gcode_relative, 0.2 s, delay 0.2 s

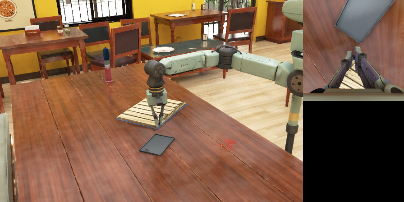R 721 -319 53, -3 0 -100, 96 -26 -3, 6. Base. Camera 1226 836 690, -35 -85 -39, -92 40 -5

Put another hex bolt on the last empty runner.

G91 G1 X-7.6 Y-13.4 Z0.2 A-0.5 B-0.2 C12.9 S0.1
